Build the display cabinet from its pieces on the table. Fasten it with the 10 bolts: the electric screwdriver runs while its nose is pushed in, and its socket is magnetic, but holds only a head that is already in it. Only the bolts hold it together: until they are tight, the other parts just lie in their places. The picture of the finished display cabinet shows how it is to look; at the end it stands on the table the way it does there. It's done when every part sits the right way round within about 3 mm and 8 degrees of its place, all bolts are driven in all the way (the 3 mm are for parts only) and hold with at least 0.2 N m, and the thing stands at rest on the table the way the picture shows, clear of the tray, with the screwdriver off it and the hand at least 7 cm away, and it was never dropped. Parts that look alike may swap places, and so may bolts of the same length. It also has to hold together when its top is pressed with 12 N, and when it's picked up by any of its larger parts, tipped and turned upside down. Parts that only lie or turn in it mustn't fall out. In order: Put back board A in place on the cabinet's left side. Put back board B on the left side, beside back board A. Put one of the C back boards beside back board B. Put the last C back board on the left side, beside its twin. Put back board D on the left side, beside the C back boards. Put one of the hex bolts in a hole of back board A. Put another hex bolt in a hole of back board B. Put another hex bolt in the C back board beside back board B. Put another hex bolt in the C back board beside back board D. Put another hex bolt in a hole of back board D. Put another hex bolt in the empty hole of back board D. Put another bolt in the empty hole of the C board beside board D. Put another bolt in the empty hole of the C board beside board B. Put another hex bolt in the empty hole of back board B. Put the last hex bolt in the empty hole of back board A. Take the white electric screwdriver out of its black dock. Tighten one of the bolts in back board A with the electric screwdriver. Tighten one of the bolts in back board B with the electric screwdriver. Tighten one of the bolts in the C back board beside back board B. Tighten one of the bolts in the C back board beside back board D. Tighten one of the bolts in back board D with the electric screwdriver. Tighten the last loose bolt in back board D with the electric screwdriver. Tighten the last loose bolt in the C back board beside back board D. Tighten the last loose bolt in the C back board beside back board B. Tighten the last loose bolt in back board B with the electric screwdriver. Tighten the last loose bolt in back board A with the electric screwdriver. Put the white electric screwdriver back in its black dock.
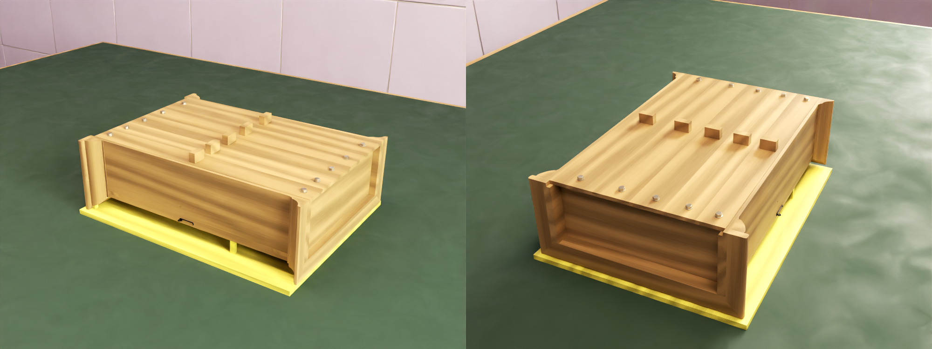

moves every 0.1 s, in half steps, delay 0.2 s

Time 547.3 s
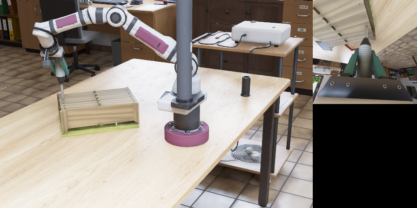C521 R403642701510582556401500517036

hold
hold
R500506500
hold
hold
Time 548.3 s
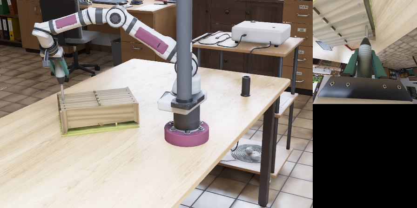C521 R403642701510582556402501517036

hold
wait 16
R501502502
R500494500
R499486503
R499480503
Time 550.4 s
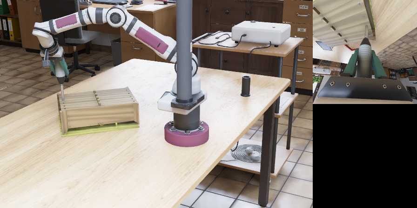C521 R403642701510582556401500517036

R496474512
R493482526
R491492538
R489496543
R491502538
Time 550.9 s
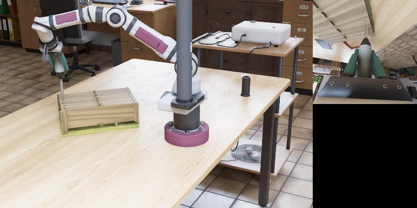C521 R402638705510582556402500518036

R494506528
R497508514
R498508505
R500506500
R500504500
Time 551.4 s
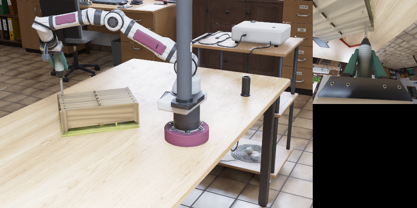C521 R401639712510582556402500517036

R498504501
R500504500
R500506500
R500508500
hold
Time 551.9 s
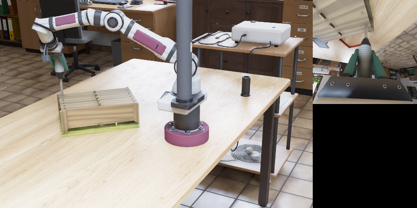C521 R400640712510582556402500517036

hold
R500506500
hold
hold
hold
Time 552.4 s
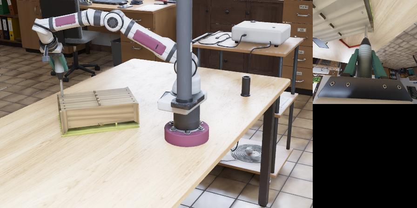C521 R400641712510582556402500517036

hold
R500506500
hold
hold
R501506502
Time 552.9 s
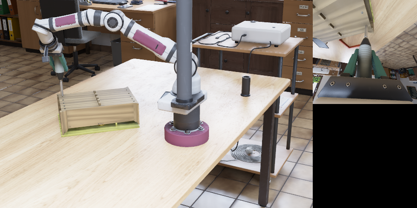C521 R400641712510582556402500517036

hold
hold
R500506500
hold
hold
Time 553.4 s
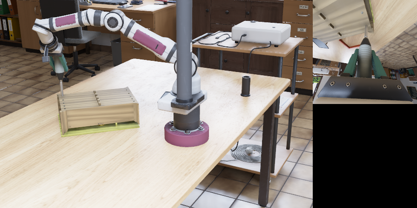C521 R400641712510582556402500517036

hold
hold
R500506500
hold
hold
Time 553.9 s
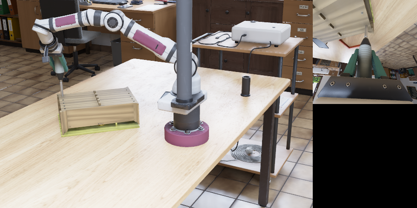C521 R400641712510582556402500517036

hold
hold
hold
hold
R500506500
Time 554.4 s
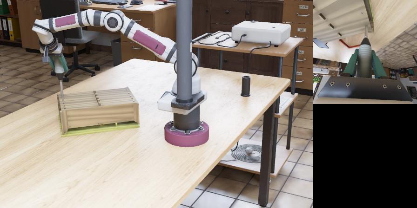C521 R400641712510582556402500517036

hold
hold
hold
hold
R500506500
